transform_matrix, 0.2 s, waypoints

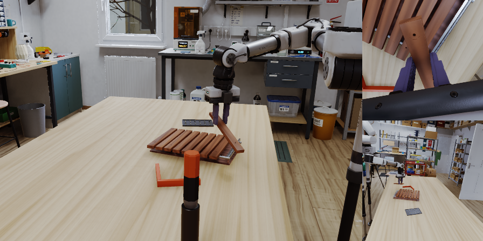R 575 -195 147, 3 -4 -100, -87 -49 0, 26. Base. Camera 533 957 494, 15 -94 -29, -99 -16 1
matrix: 0.494 -0.869 0.029 0.575 -0.868 -0.494 -0.045 -0.195 0.053 -0.003 -0.999 0.147; gripper: 0.026
base: 0.000 0.000 0.000

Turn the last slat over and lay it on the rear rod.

matrix: 0.355 -0.935 -0.004 0.562 -0.935 -0.355 0.015 -0.212 -0.015 -0.002 -1.000 0.135; gripper: 0.000
